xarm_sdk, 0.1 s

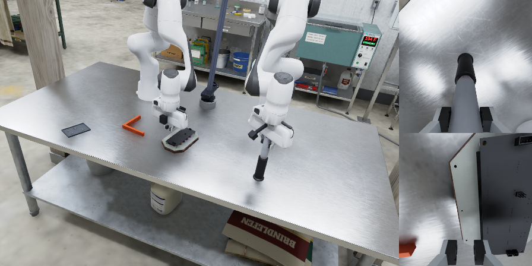R 427 -50 65, 0 0 -100, 29 96 1, 19. L 514 421 182, 0 0 -100, -57 -82 0, 32. Camera 1554 472 842, -80 -26 -54, -36 93 8
right.set_servo_cartesian([427.3, -50.3, 65.1, 179.7, 0.1, 163.4])
right.set_gripper_position(200)
left.set_servo_cartesian([513.9, 420.5, 182.0, 179.9, -0.1, -34.9])
left.set_gripper_position(339)

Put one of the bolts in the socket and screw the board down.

right.set_servo_cartesian([446.3, -101.0, 65.3, 180.0, 0.2, 151.9])
right.set_gripper_position(114)
left.set_servo_cartesian([514.1, 420.5, 182.0, 179.9, 0.0, -34.9])
left.set_gripper_position(0)
